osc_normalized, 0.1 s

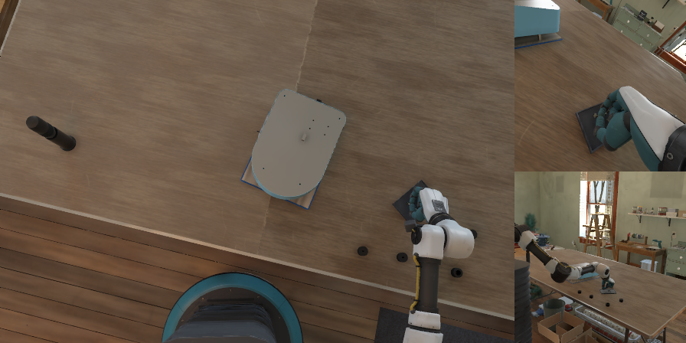R 474 -551 15, 3 17 -98, 98 -21 -1, 0, tips 18 40 105, 19 54 107, 7 45 65, -10 42 58, -22 41 52. Base. Camera 341 -106 1259, 19 -1 -98, -3 -100 0

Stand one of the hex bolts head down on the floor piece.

[0.000, 0.000, 0.006, 0.000, 0.000, 0.000, 1.00, 0.006, 0.010, -0.006, 0.004, -0.005, -0.010, 0.000, 0.000, 0.000, 0.000, 0.000, 0.000, 0.000, 0.000, 0.000, 0.000, 0.000, 0.000]
